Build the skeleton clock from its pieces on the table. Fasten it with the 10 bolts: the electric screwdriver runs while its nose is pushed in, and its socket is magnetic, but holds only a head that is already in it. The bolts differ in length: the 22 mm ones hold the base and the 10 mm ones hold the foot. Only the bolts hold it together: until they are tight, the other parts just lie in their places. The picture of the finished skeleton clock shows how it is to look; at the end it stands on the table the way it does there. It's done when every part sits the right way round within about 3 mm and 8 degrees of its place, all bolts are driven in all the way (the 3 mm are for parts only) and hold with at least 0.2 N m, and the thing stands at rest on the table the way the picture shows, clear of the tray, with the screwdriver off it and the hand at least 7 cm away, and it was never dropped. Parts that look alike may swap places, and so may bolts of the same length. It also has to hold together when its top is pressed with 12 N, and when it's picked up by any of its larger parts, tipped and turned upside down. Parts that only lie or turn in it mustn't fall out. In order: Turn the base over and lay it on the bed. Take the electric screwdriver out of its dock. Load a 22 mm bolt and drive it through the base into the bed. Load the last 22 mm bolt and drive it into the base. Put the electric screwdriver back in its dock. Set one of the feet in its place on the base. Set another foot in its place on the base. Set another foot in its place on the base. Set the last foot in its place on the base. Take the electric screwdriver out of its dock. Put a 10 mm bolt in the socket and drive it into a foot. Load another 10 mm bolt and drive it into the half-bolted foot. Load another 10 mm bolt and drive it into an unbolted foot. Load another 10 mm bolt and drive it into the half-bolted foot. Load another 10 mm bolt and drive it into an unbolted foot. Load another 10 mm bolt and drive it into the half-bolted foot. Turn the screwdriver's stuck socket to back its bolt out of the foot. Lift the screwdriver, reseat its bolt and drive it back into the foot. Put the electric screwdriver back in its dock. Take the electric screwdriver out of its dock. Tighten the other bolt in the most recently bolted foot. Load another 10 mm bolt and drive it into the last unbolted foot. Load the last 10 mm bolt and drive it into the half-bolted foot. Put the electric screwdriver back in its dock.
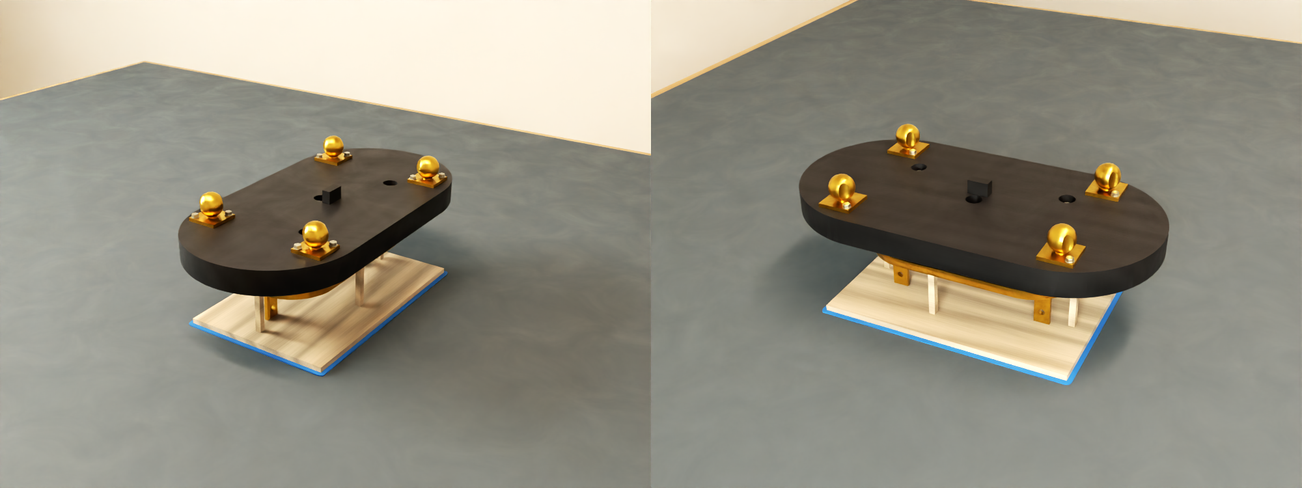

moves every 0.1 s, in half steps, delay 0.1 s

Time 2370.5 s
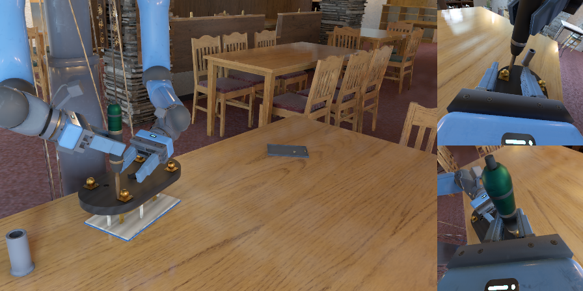C523 R450582452577548542545507411029e374569500 L451602459458531415410491542050e452574584

hold
hold
hold
hold
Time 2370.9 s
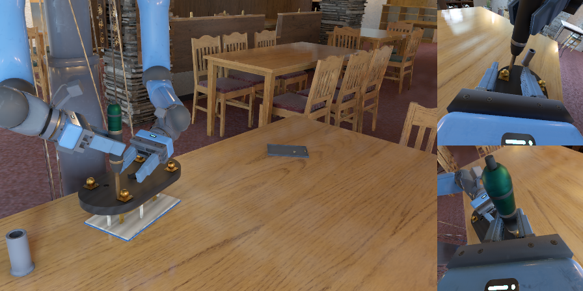C523 R450582452577548542545506411029e374569500 L451602459458531415410491542050e452574584

hold
hold
hold
hold
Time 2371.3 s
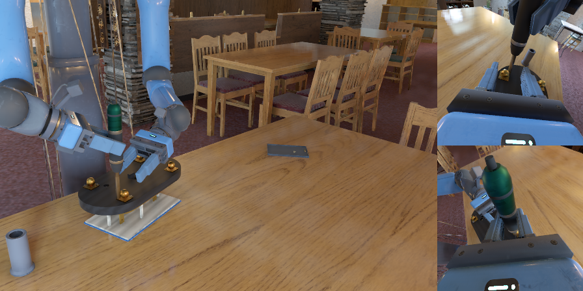C523 R450582452577548542545506411029e374569500 L451602459458531415410491542050e452574584

hold
hold
hold
hold
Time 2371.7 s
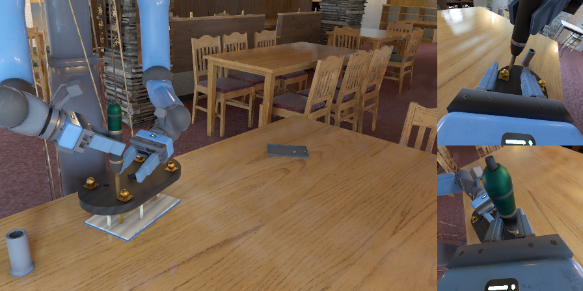C523 R450581452577548543545506411030e374569500 L451602459458531415410491542050e452574584

hold
hold
hold
hold
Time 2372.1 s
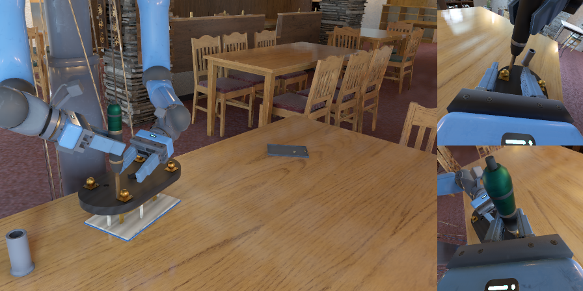C523 R450581452577548542545506411029e374569500 L451602459458531415410491542050e452574584

hold
hold
hold
hold
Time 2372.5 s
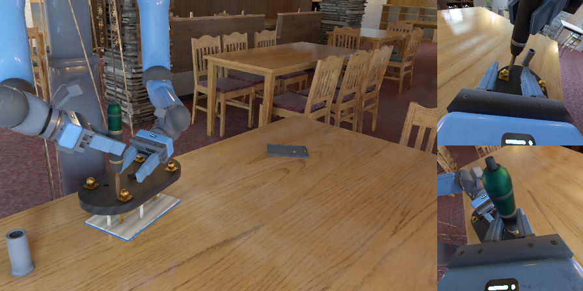C523 R450581452577548542545506411030e374569500 L451602459458531415410491542050e452574584

hold
hold
hold
hold
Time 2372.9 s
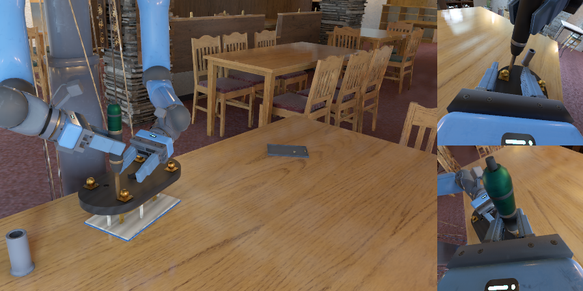C523 R450581452577548543546506411030e374569500 L451602459458531415410491542050e452574584

hold
hold
hold
hold
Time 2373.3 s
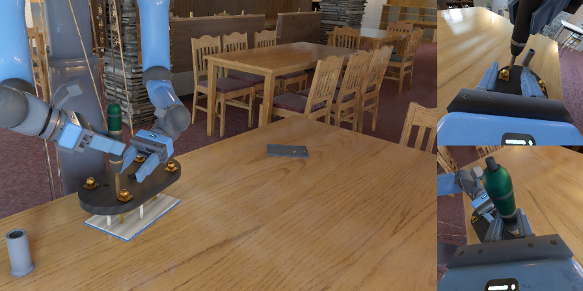C523 R450581452577548542545506411030e374569500 L451602459458531415410491542050e452574584

hold
hold
hold
hold
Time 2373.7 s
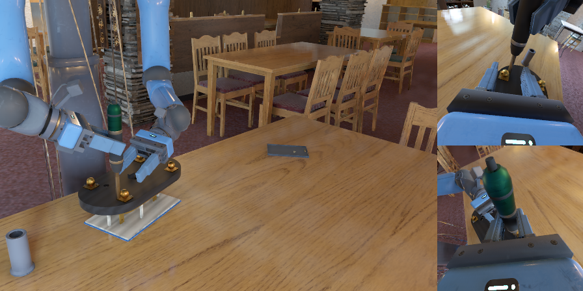C523 R450581452577548542545506411030e374569500 L451602459458531415410491542050e452574584

hold
hold
hold
hold
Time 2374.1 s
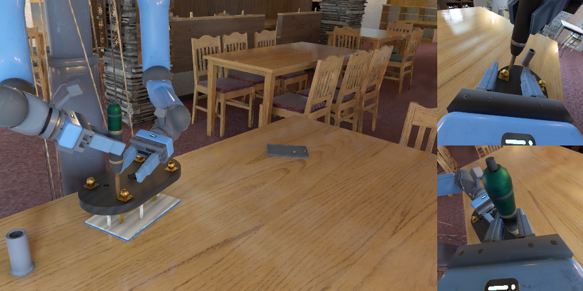C523 R450581452577548542545506411030e374569500 L451602459458531415410491542050e452574584

hold
hold
hold
hold
